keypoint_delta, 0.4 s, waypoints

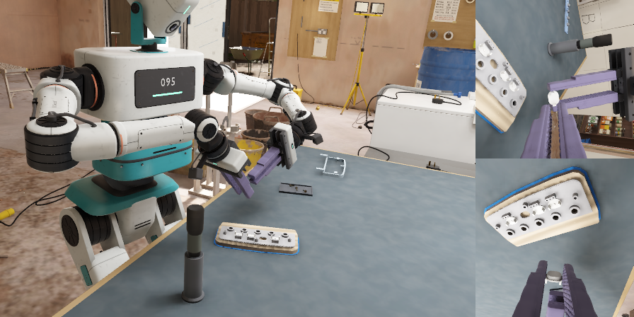R 42 431 998, 42 77 48, -75 0 66, 22. L 70 410 1045, -58 44 -69, -28 -90 -34, 10. Base. Camera 566, 2 33 95, 100 -6 0

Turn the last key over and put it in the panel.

R500500500484500514516500485 L487513474500497498503505501
